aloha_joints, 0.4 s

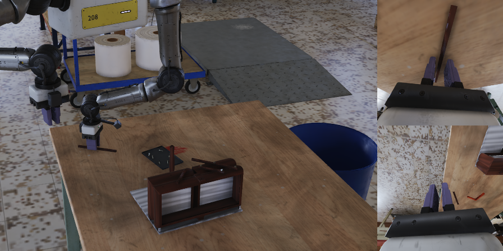R joints 45 74 -56 129 75 -90 52, 369 -349 419, 0 0 -100, 0 100 0, 12. L joints 11 5 -125 85 7 -75 -14, -72 -13 20, 0 1 -100, 67 -74 -1, 22. Torso joints 583. Base. Camera 1778 -906 1174, -71 52 -46, 58 81 2
[0.196, 0.088, -2.190, 1.487, 0.116, -1.304, -0.242, 0.24, 0.791, 1.290, -0.983, 2.257, 1.309, -1.564, 0.909, 0.13, 0.583, 0.000, 0.000, 0.000]

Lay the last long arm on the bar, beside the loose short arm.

[0.189, 0.083, -2.190, 1.461, 0.111, -1.289, -0.240, 0.00, 0.791, 1.291, -0.983, 2.257, 1.309, -1.563, 0.908, 0.13, 0.583, 0.000, 0.000, 0.000]
